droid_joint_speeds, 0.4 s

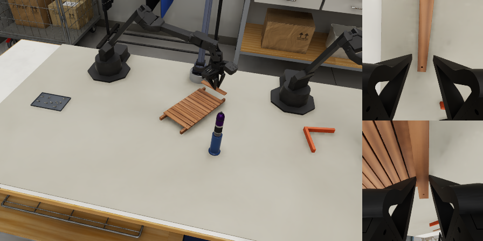R joints 82 40 59 -3 68 -154, 146 103 71, 8 21 -98, -84 54 5, 19. L joints -40 23 93 0 63 -25, 400 754 42, 0 0 -100, 26 -96 0, 36. Camera 1261 138 887, -72 -12 -69, -21 98 4

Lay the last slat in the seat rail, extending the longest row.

[0.04, 0.06, 0.05, -0.10, -0.09, -0.03, 0.77, 0.00, 0.01, 0.00, 0.00, 0.00, 0.00, 0.46]
